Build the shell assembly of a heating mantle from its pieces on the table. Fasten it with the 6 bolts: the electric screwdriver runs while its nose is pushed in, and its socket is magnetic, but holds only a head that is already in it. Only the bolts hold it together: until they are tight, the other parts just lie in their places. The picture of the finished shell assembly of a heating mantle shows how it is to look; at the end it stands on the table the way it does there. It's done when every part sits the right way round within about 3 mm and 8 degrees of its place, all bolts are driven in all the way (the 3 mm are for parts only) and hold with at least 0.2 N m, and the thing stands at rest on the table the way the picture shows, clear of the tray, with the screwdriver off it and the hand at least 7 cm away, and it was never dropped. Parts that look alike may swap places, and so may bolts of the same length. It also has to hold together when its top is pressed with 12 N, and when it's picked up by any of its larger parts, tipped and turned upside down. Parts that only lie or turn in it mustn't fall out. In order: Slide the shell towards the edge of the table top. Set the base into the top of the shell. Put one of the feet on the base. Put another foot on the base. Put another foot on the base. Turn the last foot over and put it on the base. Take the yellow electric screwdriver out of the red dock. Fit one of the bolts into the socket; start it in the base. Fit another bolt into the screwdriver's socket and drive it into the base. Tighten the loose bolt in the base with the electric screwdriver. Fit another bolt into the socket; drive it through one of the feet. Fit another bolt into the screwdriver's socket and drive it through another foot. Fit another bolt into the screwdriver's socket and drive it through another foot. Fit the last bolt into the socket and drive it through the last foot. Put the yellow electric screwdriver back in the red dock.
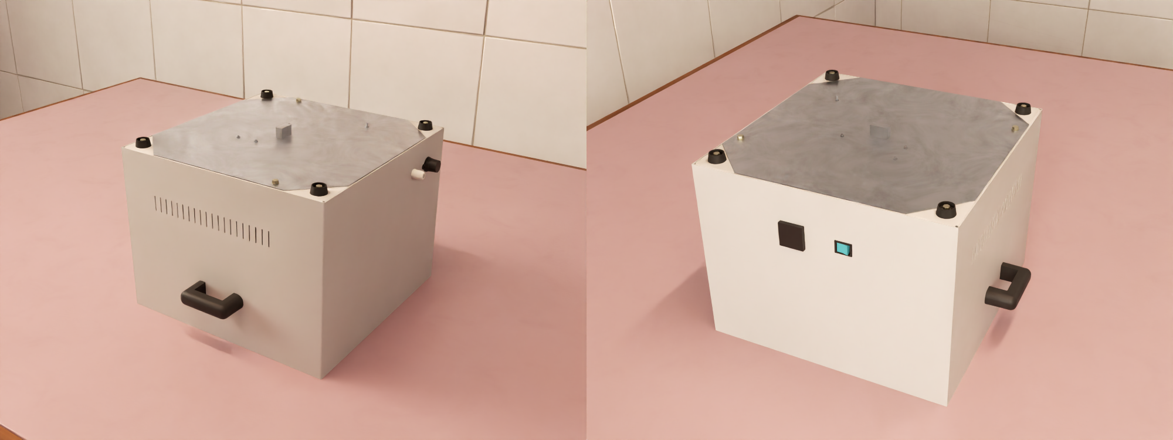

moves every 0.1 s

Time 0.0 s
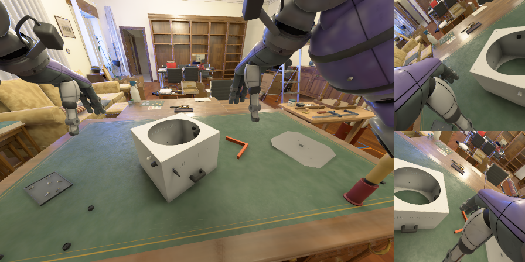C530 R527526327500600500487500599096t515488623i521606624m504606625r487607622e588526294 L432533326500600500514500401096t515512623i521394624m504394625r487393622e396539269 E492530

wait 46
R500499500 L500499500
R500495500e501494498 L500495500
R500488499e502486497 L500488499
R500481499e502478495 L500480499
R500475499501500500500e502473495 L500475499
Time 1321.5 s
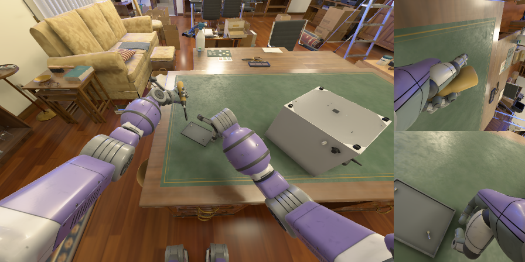C551 R522630343476597492558521578002t517534606i518560608m507543574r490540566e559596264 L491597401583486555516413453000t566405579i521468578m505473563r489473554e445573290 E498552

R521502505494521509500e507496506
R513501504497513505500
R505501501
hold
hold
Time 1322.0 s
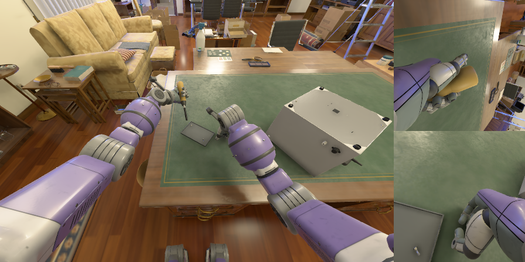C551 R526630344468595493569528567002t517534606i518560608m507543574r490540566e560595266 L491597401583486555516413453000t566405579i521468578m505473563r489473554e445574290 E498551

hold
hold
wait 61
L502501499499500502500
L507506495498498505500
L514512491497496509500
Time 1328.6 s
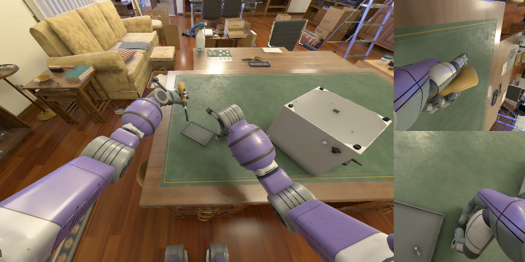C551 R526630344468595493568528567002t517534606i518560608m507543574r490540566e560595266 L493599400582491556521413455000t566405579i521468578m505473563r489473554e444574289 E498552

L520518487496494513500
L522520484496492515500
L523520483496491516500
L523519485496492515500
L520515488497493513500
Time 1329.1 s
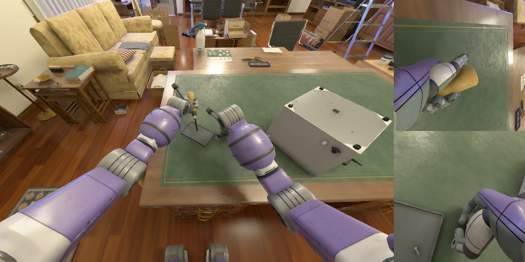C551 R526630344468595493568528567002t517534606i518560608m507543574r490540566e560595266 L504611392573515567549420465000t566405579i521468577m505473563r489473554e451581283 E498551

L515513490497494511500
L508506494
L502502498
hold
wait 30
L501501499
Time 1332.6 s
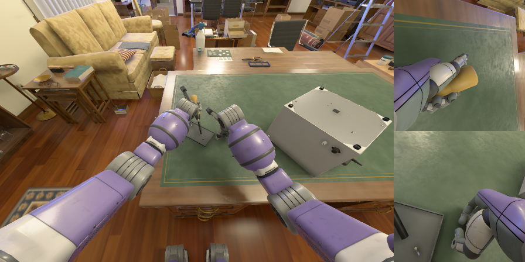C551 R526630344468595493568528567002t517534606i518560608m507543574r490540566e560595266 L507613390569521569556423468000t566405579i521468577m505473563r489473554e456582282 E498552

L503503497
L502506496499499500500
L503507496
L501505497500499500500
L501504498
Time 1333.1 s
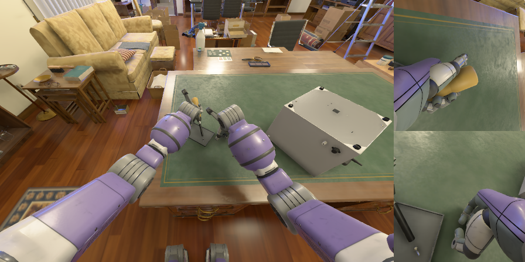C551 R526630344468595493568528567002t517534606i518560608m507543574r490540566e560595266 L508616389568521570556423469000t566405579i521468577m505473563r489473554e457584281 E498552

L500504499
L500503500
L500502500
L500501499
L500500498
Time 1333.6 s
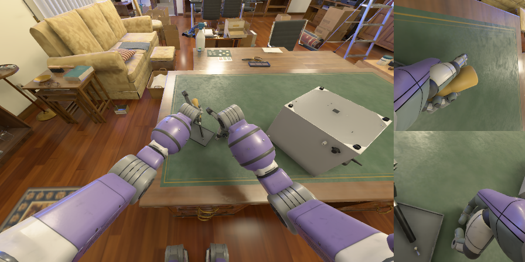C551 R526630344468595493568528567002t517534606i518560608m507543574r490540566e560595266 L508617388568521570556423469000t566405579i521468577m505473563r489473554e458584280 E498552

L500500498
L500500498
L501500498
L500500498
hold
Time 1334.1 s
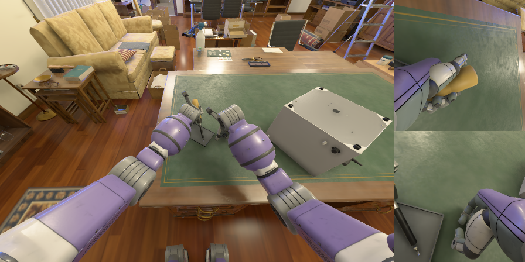C551 R526630344468595493568528567002t517534606i518560608m507543574r490540566e560595266 L509617387568521570556423469000t566405579i521468577m505473563r489473554e457585280 E498552

hold
L500499500
hold
Le536507484
hold
R501500500
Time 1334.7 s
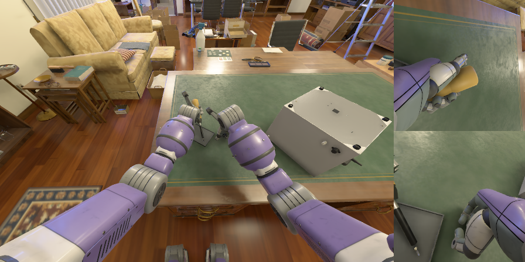C551 R526630344468595493568528567002t517534606i518560608m507543574r490540566e560595266 L508617387569521570555423469000t566405579i521468577m505473563r489473554e465587276 E498551

hold
hold
hold
hold
hold
hold
hold
hold
hold
hold
L500500500
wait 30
L500499498
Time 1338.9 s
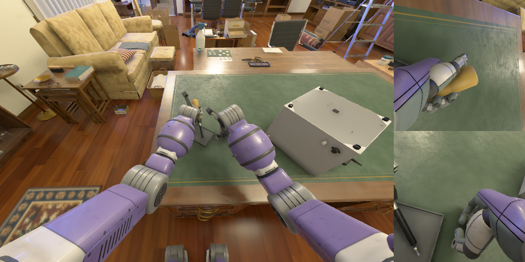C551 R527630344468595493568528567002t517534606i518560608m507543574r490540566e560595266 L508618387568521570556423469000t566405579i521468577m505473563r489473554e466587275 E498552

Le494502499
L500500498
L500499497e493502499
L501499494
L501499493e492505496
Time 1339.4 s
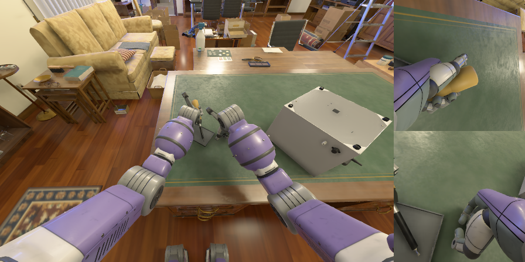C551 R527630344468595493568528567002t517534606i518560608m507543574r490540566e560595266 L509617386568521570556423469000t566405579i521468577m505473563r489473554e464588274 E498552

L502500493
L501500495e493502498
L502500495
L501500495e493501499
L501500495
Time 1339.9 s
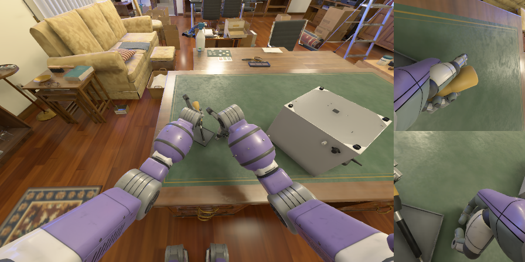C551 R527630344468595493568528567002t517534606i518560608m507543574r490540566e560595266 L509618382568521570556423469000t566405579i521468577m505473563r489473554e461590273 E498552

L500499496e492501500
L501500496
L501499497e493501501
L501500497
L500500497e493500502
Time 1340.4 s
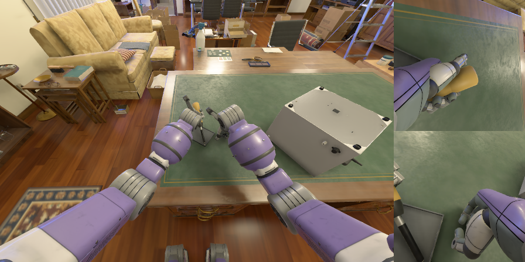C551 R526630344468595493568528567002t517534606i518560608m507543574r490540566e560595266 L510617381568521570556423469000t566405579i521468577m505473563r489473554e457590273 E498552

hold
L500499499e494498502
hold
hold
hold
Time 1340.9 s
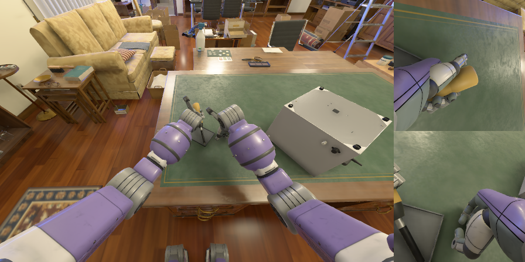C551 R527630344468595493568528567002t517534606i518560608m507543574r490540566e560595266 L510617380568521570556423469000t566405579i521468577m505473563r489473554e455590274 E498552

hold
hold
L500500500
hold
hold
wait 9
